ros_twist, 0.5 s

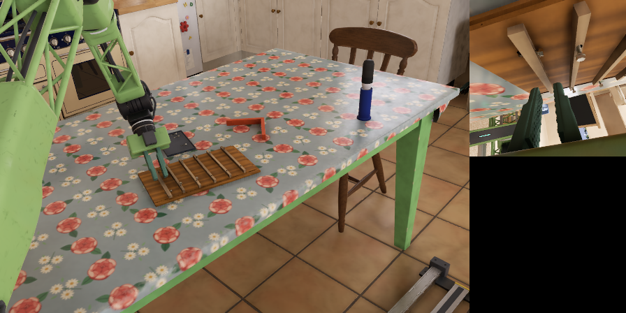R 783 -40 25, -61 -36 -70, 50 -86 0, 18. Base. Camera -150 -360 633, 86 10 -50, 8 -99 -7

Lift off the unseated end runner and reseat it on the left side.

twist: {linear: {x: 0.000, y: 0.000, z: -0.018}, angular: {x: 0.00, y: 0.00, z: 0.00}}
gripper: {position: 0.018}
cmd_vel: {linear: {x: 0.000, y: 0.000}, angular: {z: 0.000}}
